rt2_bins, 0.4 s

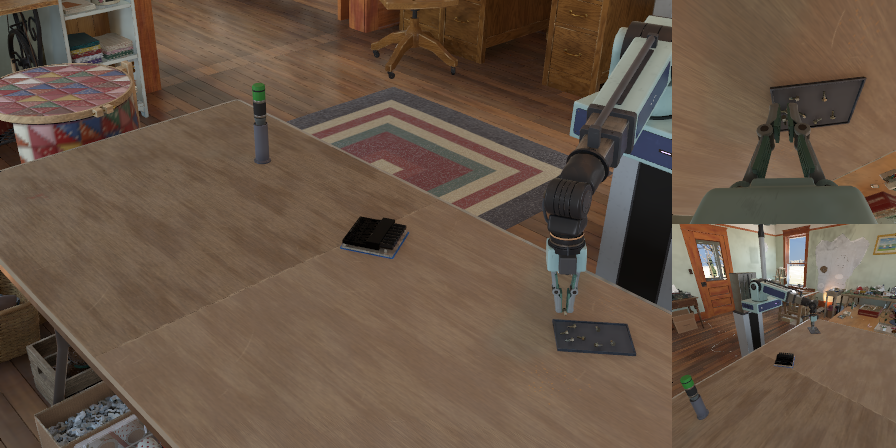R 553 175 57, 0 11 -99, -65 76 9, 8. Base. Camera 1782 924 1040, -56 -66 -50, -76 65 -1

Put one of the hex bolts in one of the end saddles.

0 145 73 136 159 149 28 236 128 128 128
